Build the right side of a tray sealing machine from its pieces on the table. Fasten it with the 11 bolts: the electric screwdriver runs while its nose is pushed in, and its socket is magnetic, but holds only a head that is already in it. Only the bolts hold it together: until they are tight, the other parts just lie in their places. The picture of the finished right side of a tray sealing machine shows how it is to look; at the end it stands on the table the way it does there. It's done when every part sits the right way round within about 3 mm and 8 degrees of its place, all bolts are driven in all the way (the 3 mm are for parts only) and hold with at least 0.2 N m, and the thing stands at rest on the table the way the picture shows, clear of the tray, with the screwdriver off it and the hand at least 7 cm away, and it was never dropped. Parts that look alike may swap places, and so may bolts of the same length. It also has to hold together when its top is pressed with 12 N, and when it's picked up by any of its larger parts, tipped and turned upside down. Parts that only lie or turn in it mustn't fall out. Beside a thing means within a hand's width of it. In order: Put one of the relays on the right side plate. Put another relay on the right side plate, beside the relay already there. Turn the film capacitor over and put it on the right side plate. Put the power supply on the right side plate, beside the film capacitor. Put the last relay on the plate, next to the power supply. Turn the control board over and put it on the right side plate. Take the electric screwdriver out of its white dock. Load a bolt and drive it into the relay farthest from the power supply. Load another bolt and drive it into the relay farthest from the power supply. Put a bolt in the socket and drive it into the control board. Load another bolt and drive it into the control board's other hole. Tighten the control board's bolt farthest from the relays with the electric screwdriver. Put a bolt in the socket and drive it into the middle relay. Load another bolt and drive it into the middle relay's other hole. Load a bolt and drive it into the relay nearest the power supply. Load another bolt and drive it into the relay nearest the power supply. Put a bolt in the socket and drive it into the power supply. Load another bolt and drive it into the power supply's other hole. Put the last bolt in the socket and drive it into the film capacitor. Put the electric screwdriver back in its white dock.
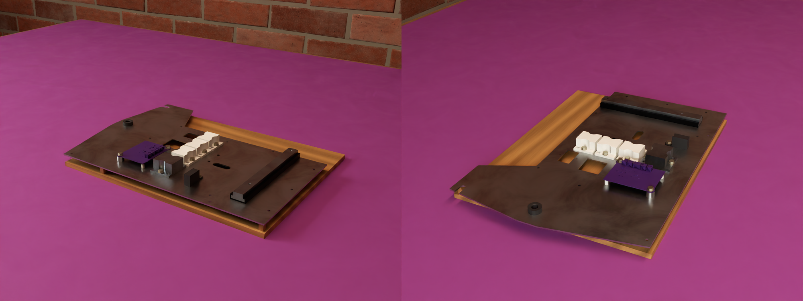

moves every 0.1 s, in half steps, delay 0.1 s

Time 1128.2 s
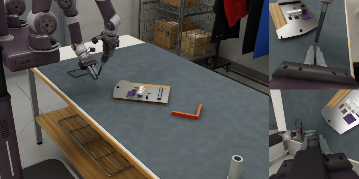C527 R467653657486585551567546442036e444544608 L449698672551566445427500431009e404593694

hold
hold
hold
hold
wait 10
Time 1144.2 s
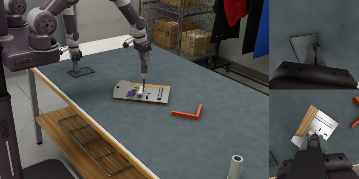C527 R517665656522597513555499417036e463561622 L411710727504600501466500594010e395586711

L500498500500500500490
hold
R499508498
hold
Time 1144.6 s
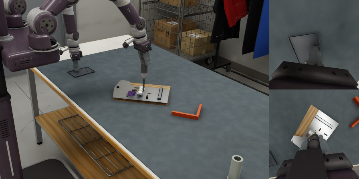C527 R517665656522597513555499417036e464561622 L411710727504600501466500594000e395586711

L499500498
hold
hold
hold
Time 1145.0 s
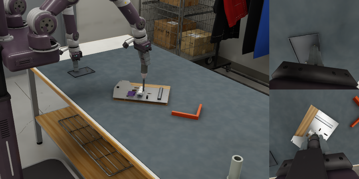C527 R517665656522597513555499417036e464561621 L411710727504600501466500594000e395586711

hold
hold
L499500498500500500514
L499500498500500500509
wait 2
L500498500499500498504
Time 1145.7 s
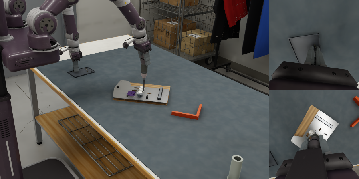C527 R517665656522597513555499416036e464561622 L411710726504600501466500594008e395586711

L500488500
L500478500502500499512
L500474500
L499478498
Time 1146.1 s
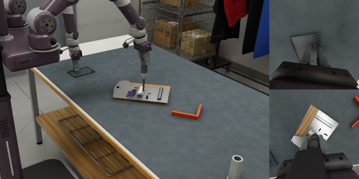C527 R517665656522597513555499416036e464561621 L411707727505600502466500594024e394582710

R497508499 L500486500
hold
hold
L499498498
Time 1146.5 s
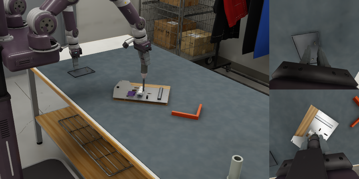C527 R517665656522597513555499417036e464561622 L411705727505600502466500594024e394581710

hold
hold
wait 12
L500500500500496500500
L500500500500490500500
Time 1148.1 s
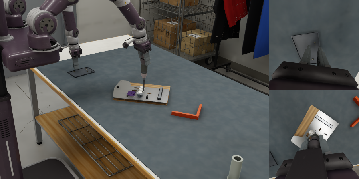C527 R517665656522597513555499417036e464561622 L411705727505600502465500594024e394581710

L499500503500482500500
L500502504500472500500
L500502504500468500500
L499502503500470500500
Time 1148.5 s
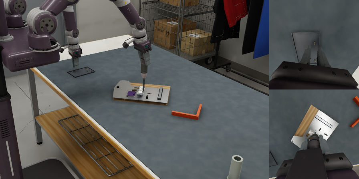C527 R517665656522597513555499417036e464561622 L411705728504600502450500587024e395581711

L499502503500478500500
L501500502500484500500
hold
L499498498500498500500
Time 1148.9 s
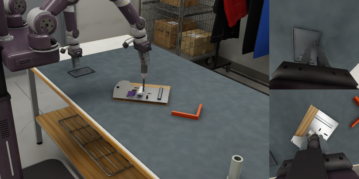C527 R517665656522597513555499417036e464561622 L411706728504600503437500578024e396581712

hold
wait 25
L500498500500506500500
L501498497500514500500
L501498497500524500500
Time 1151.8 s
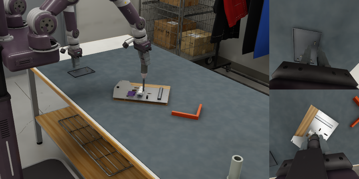C527 R517665656522597513555499417036e464561622 L411706728504600503439500579024e396581712

L500500496500532500500
L500500496500536500500
L502498495500536500500
L499498494500532500500
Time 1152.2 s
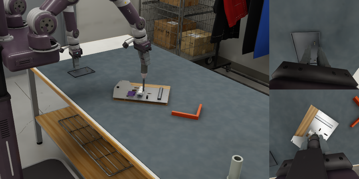C527 R517665656522597513555499417036e464561622 L411706728504600502458500591024e395582711

L500498496500528500500
L501498497500520500500
L501500497500512500500
L501500497500506500500
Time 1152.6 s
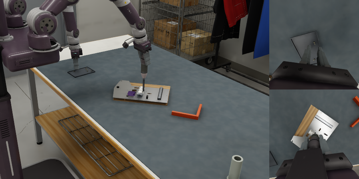C527 R517665656522597513555499417036e464561622 L412706727505600500479501598024e394582710

hold
L499498498
hold
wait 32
L499490498
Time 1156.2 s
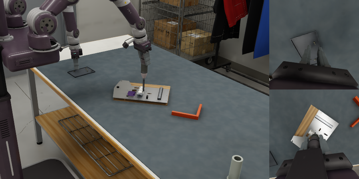C527 R517665656522597513555499417036e464561622 L412706727505600500480501598024e394582710

L500474500500498500500
L503462501500488500500
L505458502501472502500
L508466503503456503500
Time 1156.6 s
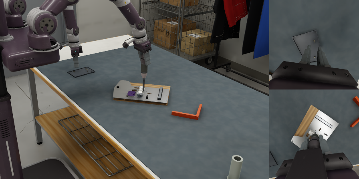C527 R517665656522597513555499417036e464561622 L412700727505600501473500596024e394575710

L511484504503446503500
L515496504503442501500
L515498504503440501500
L515498504503440501500
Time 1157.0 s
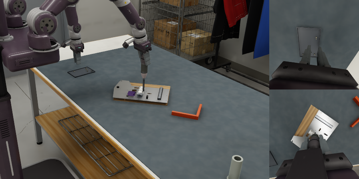C527 R517665656522597513555499416036e464561622 L414697728502600504442498581024e396574708

L512498503504440500500
L512498503506440499500
L514498502506440499500
L514498502506440499500
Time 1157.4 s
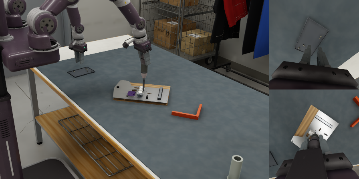C527 R517665656522597513555499417036e464561622 L418697729498600509409495542024e398576705

L514498502505442497500
L514498502507442497500
L512498503507440497500
L513500505507442497500
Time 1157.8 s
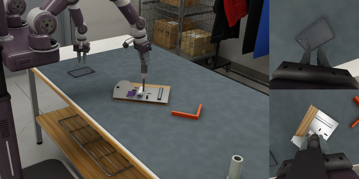C527 R517665656522597513555499417036e464561622 L421697730494599512400495498024e399578702

L511502504507446497500
L512510503507454497500
L512530503505466497500
L512540501503478497500
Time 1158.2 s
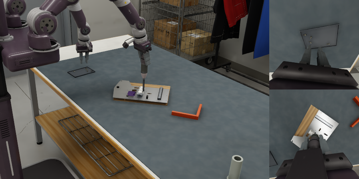C527 R517665656522597513555499417036e464561622 L423698731492599514407497464024e400581700

L507534501
L504520500502498499500
L502508499
hold
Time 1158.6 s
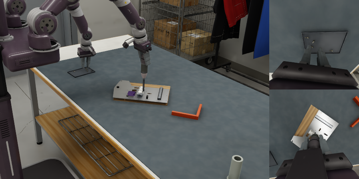C527 R517665656522597513555499416036e464561622 L425705731491598515411499454024e402589701

hold
hold
hold
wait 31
L500490500500502500500
